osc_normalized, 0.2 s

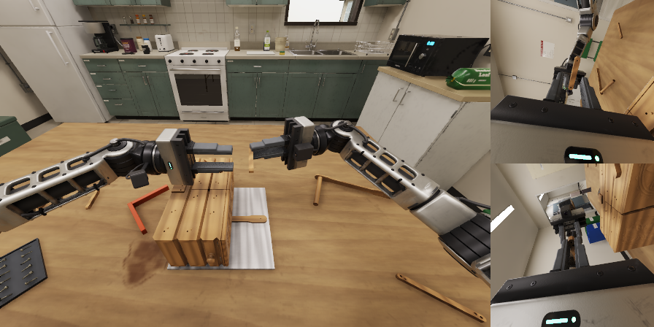R 448 -14 259, -26 96 -3, -2 -4 -100, 11. L 411 45 265, 0 -100 0, 0 0 -100, 32. Base. Camera 126 2 480, 78 2 -62, 2 -100 0

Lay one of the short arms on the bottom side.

[0.011, 0.016, 0.021, 0.029, -0.017, -0.006, 1.00, 0.000, 0.000, 0.000, 0.000, 0.000, 0.000, 0.42, 0.000, 0.000, 0.000]
